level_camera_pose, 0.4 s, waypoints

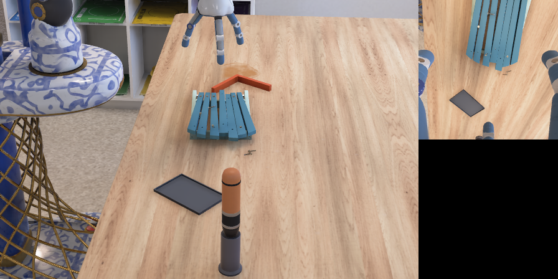R 15 646 1664, -1 100 0, 93 1 -37, 142, tips 0 -82 147, 70 41 147, -71 41 147. Base. Camera 903, 0 48 88, 100 0 0
R504662666499600500593501463142t500500500i500500500m500500500 B500500500

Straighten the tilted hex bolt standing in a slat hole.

R507672674499600500597501522142t500501500
